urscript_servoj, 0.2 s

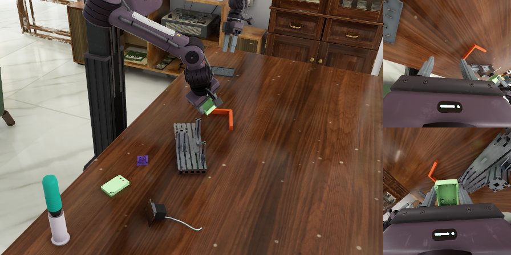R joints 84 66 -107 87 -52 31 -37, 481 -291 168, 1 57 -82, -48 -72 -51, 50. L joints 73 67 -89 113 -62 6 -6, 413 189 190, 0 -42 -91, 64 -70 32, 64. Torso joints 806. Base. Camera 844 -1480 873, -28 79 -54, 93 36 4
servoj([1.4627, 1.1605, -1.8740, 1.5150, -0.9102, 0.5439, -0.6448]) # right
rq_move(140) # right
servoj([1.2780, 1.1687, -1.5511, 1.9733, -1.0872, 0.1061, -0.1131]) # left
rq_move(108) # left
set_torso([0.806])
set_base([0.000, 0.000, 0.0000])

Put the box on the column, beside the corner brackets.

servoj([1.5024, 1.1660, -1.8847, 1.4671, -1.0377, 0.4114, -0.5458]) # right
rq_move(163) # right
servoj([1.3242, 1.1286, -1.5881, 1.9975, -1.1990, -0.0172, -0.3200]) # left
set_base([0.000, 0.000, 0.0003])
